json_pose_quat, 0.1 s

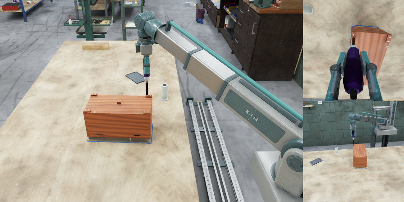R 537 -555 326, -2 0 -100, -5 100 0, 29. Base. Camera 537 599 899, -2 -84 -55, -100 2 0
{"arm": {"position": [0.537, -0.555, 0.326], "rotation": [0.012, 0.027, -1.000, 0.000], "gripper": 0.029}, "base": [0.000, 0.000, 0.000]}

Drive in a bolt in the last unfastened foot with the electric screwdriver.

{"arm": {"position": [0.537, -0.555, 0.324], "rotation": [0.010, 0.031, -0.999, -0.001], "gripper": 0.000}}
